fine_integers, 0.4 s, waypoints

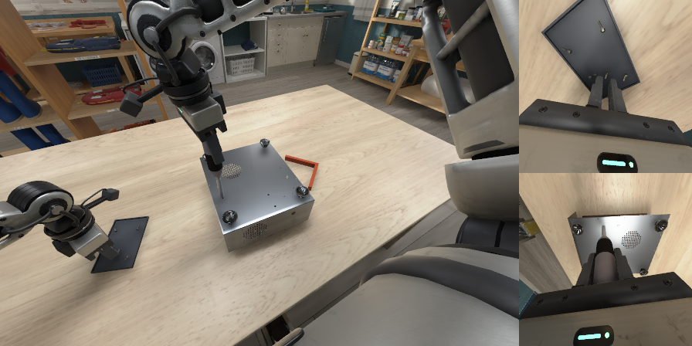R 422 -92 258, 2 -13 -99, 99 12 0, 31. L 455 209 28, 0 1 -100, -89 -46 0, 12. Base. Head -27 45. Camera 112 -37 500, 63 -33 -71, -46 -89 0
42244,-9229,25844,20130,22807,-1287,3106,45529,20945,2834,-26768,16298,111,1166,0,0,0,-4789,7870

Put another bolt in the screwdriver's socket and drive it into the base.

42241,-9225,25596,20127,22813,-1280,69,45521,20942,2843,-26765,16301,107,1166,8,2,2,-4784,7870
